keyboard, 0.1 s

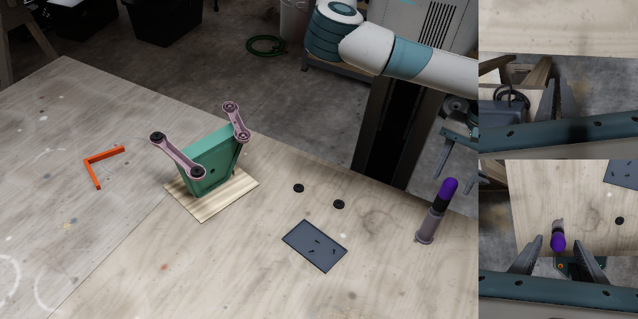R 502 749 697, -2 100 -3, -76 0 65, 62. L 612 915 451, 3 100 0, 35 -1 94, 8. Base. Camera 976, 0 70 72, 100 0 0

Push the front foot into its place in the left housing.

R> r8
